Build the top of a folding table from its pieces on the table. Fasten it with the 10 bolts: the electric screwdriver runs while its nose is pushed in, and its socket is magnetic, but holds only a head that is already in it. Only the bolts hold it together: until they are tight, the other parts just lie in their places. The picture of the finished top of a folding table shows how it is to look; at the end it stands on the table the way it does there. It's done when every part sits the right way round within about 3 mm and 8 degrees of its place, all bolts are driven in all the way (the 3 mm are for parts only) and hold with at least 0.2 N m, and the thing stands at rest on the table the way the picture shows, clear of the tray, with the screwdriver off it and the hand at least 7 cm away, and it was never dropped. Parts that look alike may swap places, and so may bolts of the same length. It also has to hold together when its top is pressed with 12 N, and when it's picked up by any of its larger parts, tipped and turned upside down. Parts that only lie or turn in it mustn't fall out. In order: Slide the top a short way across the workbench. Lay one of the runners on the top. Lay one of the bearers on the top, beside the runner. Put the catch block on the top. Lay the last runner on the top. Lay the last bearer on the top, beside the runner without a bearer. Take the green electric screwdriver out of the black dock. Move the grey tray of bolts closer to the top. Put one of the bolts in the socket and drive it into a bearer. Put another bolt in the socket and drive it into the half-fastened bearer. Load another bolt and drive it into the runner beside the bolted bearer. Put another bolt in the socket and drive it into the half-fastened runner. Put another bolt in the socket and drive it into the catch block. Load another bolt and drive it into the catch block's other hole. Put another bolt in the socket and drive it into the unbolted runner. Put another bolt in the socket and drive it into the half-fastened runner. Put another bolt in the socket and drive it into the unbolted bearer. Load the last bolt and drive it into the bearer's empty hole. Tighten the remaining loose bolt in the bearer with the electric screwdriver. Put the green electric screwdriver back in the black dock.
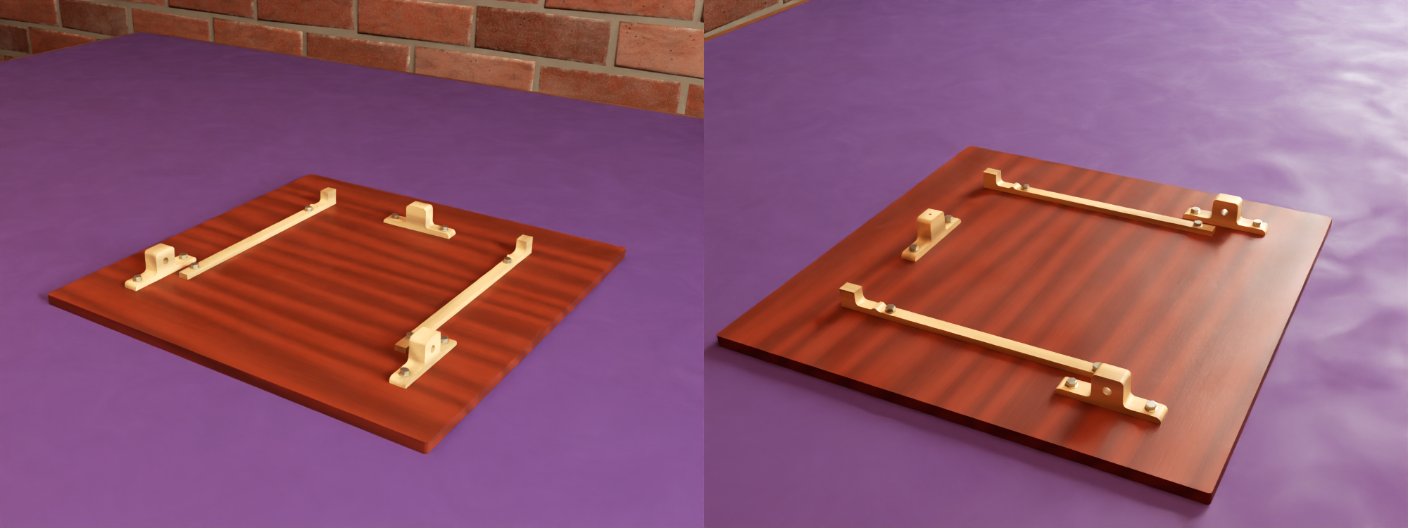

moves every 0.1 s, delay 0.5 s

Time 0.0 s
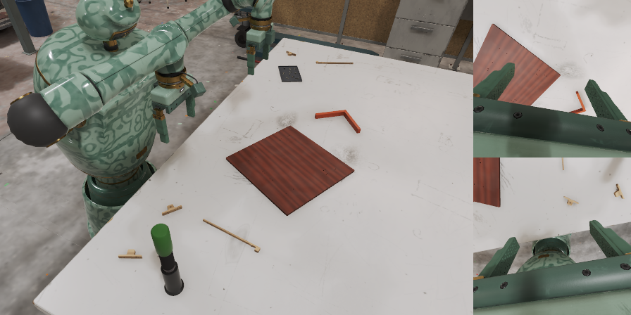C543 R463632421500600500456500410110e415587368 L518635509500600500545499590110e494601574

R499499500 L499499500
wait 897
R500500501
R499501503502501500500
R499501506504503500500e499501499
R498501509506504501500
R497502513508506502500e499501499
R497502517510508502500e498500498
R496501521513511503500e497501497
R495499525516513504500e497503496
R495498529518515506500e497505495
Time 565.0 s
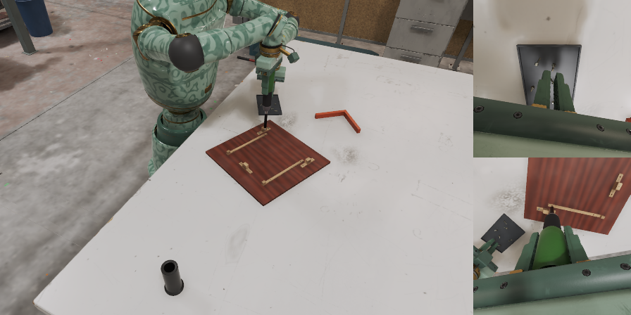C543 R526649495500600500455500411036e469595450 L535694556500600500598500480007e558642625

hold
hold
hold
hold
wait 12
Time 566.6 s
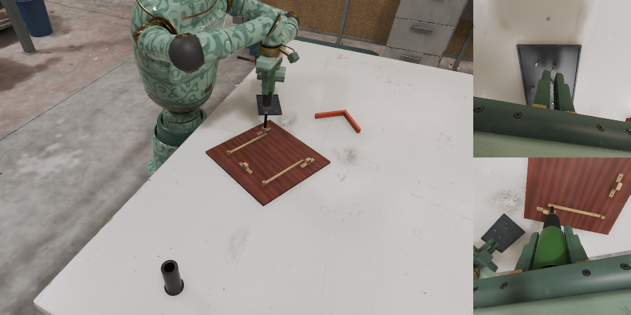C543 R526649495500600500455500411036e469595450 L535694556500600500598500480007e558642625

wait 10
R499502501 L499501501
R498506501 L499503501
R498508501 L500507500
R499508501 L500510500
R499507501500500501500 L499510500
R499505500 L500507500
R499502500 L500505500
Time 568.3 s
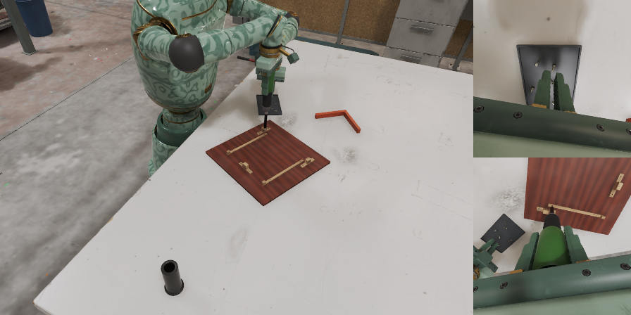C543 R526650495500600500455500411036e469596450 L535694556499600499598500480007e558642625

R499500500 L499503501
R500500501 L499501501
L499501501500500500503
R499500501 L500500500500500500503
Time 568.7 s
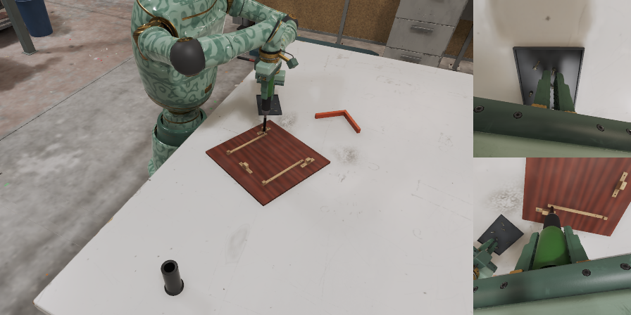C543 R526654495499600500455500411036e469598450 L535698556499600500598500480007e557645626

R499501500 L501501500500500499497
hold
R500501500
hold
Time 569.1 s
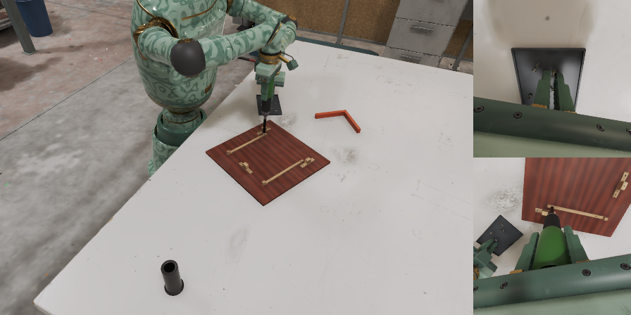C543 R526655495499600500455500411036e469599450 L535699556500600499598500480007e557646626

L499500500500500500495
hold
hold
hold
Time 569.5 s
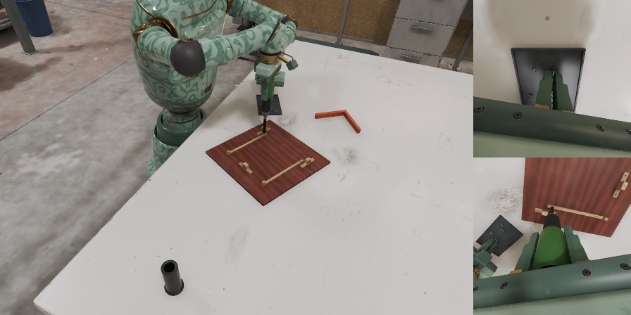C543 R526655495500600500455500411036e469599450 L535699556500600499598500480004e557646626

hold
hold
hold
hold
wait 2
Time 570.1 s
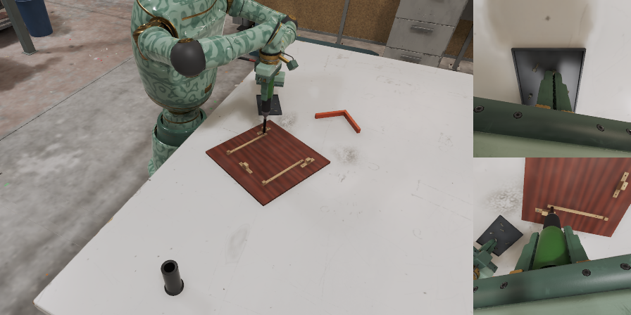C543 R526655495499600500455500411036e469599450 L535699556500600500598500480002e557646625

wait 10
R499498500
R499496501
R500496501
hold
R500499500 L500500501
hold
R499500500
R499501501
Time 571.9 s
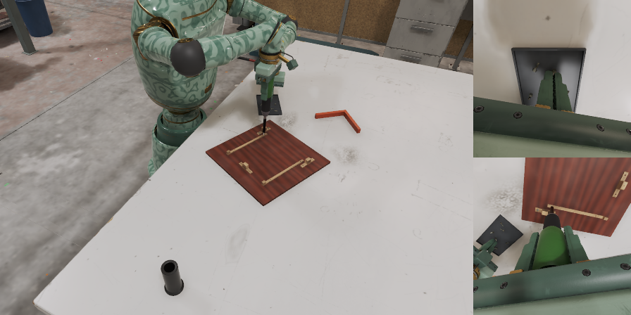C543 R526655495499600500455500411036e469598450 L535699556500600500598500480002e557646625

R499501501
R499501500
hold
R500501500
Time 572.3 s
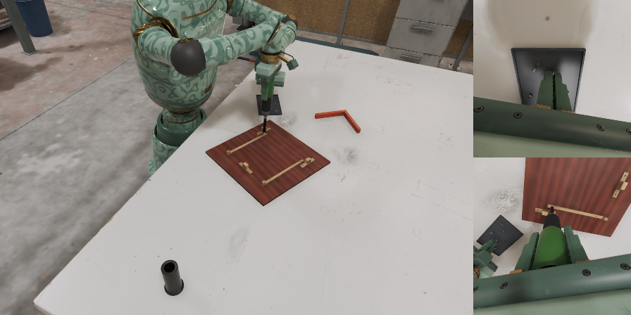C543 R526655495499600500455500411036e469598450 L535699556500600500598500480002e557646626

hold
hold
hold
hold
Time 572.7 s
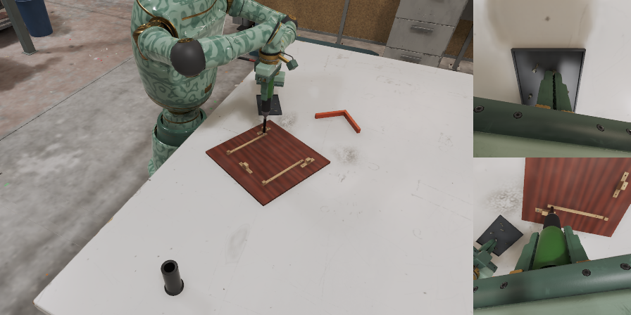C543 R526655495500600500455500411036e469599450 L535699556500600499598500480002e557646626

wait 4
R499499500
R499495500
R500489501
R500483501
R500485501
R499489500
R499494500
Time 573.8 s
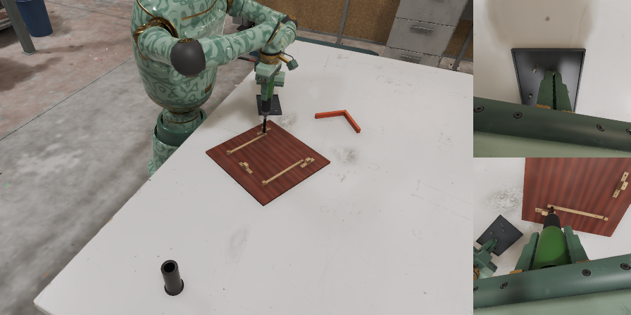C543 R526655495499600500455500411036e469599450 L535699556500600500598500480002e557646626

hold
R500498501
hold
hold
